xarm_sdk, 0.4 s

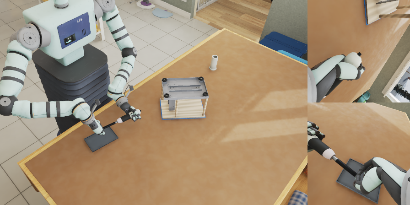R 422 -180 815, -28 50 -82, 84 -28 -46, 0, tips 15 35 90, 16 44 91, 5 37 56. L 538 -45 860, 89 -34 29, -33 -6 94, 0, tips 30 -55 85, 17 -30 59, 5 -29 59. Base. Camera 1162 -674 1892, -44 54 -72, 77 64 1
right.set_servo_cartesian([422.0, -180.0, 814.6, -150.7, -19.8, 60.9])
right.set_gripper_position(0)
right.move_thumb(15.0, 35.3, 89.6)
right.move_index(16.0, 44.4, 91.2)
right.move_middle(5.4, 37.1, 55.7)
left.set_servo_cartesian([538.3, -45.0, 859.9, 73.0, -9.7, 72.0])
left.set_gripper_position(0)
left.move_thumb(30.3, -55.0, 85.5)
left.move_index(16.5, -30.1, 59.4)
left.move_middle(4.7, -28.9, 59.0)
base.move(0.0, 0.0, 0.0)

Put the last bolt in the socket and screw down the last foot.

right.set_servo_cartesian([418.9, -188.5, 813.4, -150.7, -19.8, 60.9])
right.move_thumb(14.6, 32.0, 89.7)
right.move_index(15.9, 47.3, 91.4)
right.move_middle(5.4, 37.1, 55.9)
left.set_servo_cartesian([538.0, -44.3, 861.1, 73.3, -9.5, 71.9])
left.move_thumb(28.1, -63.9, 79.4)
left.move_index(17.8, -38.0, 40.6)
left.move_middle(5.0, -39.0, 46.1)
base.move(0.0, 0.1, 0.0)
